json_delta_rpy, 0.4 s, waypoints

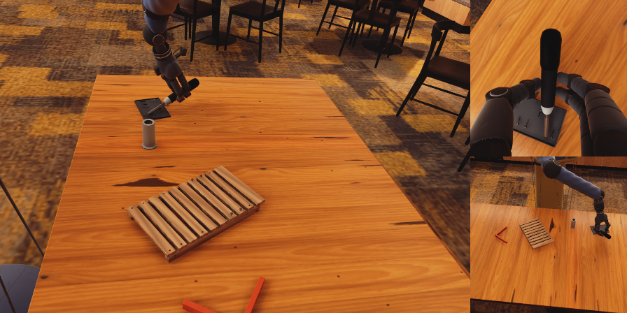R 783 205 66, 38 17 -91, 18 -98 -11, 23, tips 0 -23 176, 15 22 178, -15 22 177. Base. Camera 274 -962 708, 46 67 -58, 86 -50 10

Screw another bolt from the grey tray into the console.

{"arm": {"position": {"x": -1.0, "y": -6.1, "z": 0.9}, "grip": 0.05, "thumb": {"thumb_x": 0.0, "thumb_y": 21.8, "thumb_z": -9.2}, "index": {"index_x": 0.0, "index_y": -19.0, "index_z": -7.1}, "middle": {"middle_x": 0.0, "middle_y": -15.4, "middle_z": -5.2}}}
